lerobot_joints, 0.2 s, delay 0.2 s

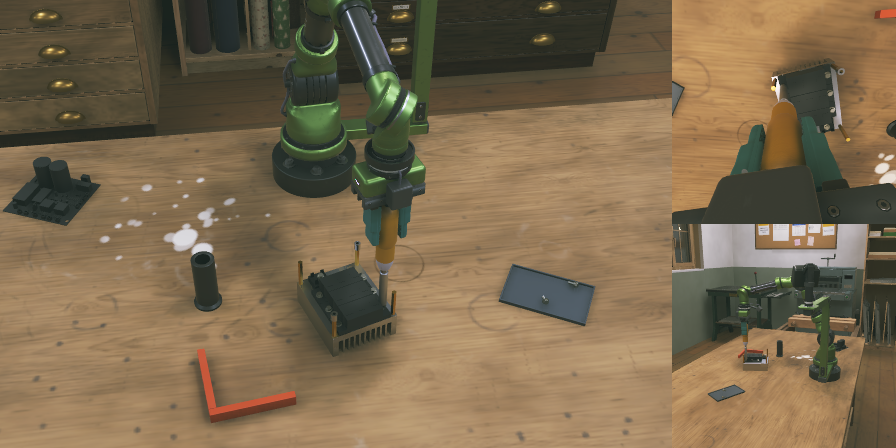R joints -5 21 4 84 -27 89 -33, 442 61 224, 0 1 -100, 26 -97 -1, 34. Camera 1372 -139 1070, -74 10 -66, 13 99 0
{"j1.pos": -4.6, "j2.pos": 21.3, "j3.pos": 4.1, "j4.pos": 83.6, "j5.pos": -27.4, "j6.pos": 89.2, "j7.pos": -32.6, "grip.pos": 37}

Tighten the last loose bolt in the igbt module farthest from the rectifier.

{"j1.pos": -4.5, "j2.pos": 21.5, "j3.pos": 4.2, "j4.pos": 84.8, "j5.pos": -26.8, "j6.pos": 87.5, "j7.pos": -31.9, "grip.pos": 0}
